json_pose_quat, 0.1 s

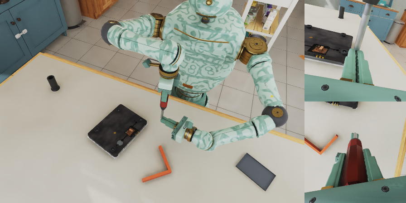R 484 -41 1039, -1 0 -100, -98 -18 1, 30. L 486 -30 872, -20 -97 -12, -98 21 0, 2. Base. Camera 1017 98 1671, -59 -21 -78, -39 92 4
{"right": {"position": [0.484, -0.041, 1.039], "rotation": [0.003, 0.768, -0.641, 0.000], "gripper": 0.030}, "left": {"position": [0.486, -0.030, 0.872], "rotation": [0.516, 0.470, -0.580, 0.419], "gripper": 0.002}, "base": [0.000, 0.000, 0.000]}

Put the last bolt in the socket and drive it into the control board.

{"right": {"position": [0.484, -0.040, 1.039], "rotation": [0.003, 0.768, -0.641, -0.001], "gripper": 0.020}, "left": {"gripper": 0.016}}
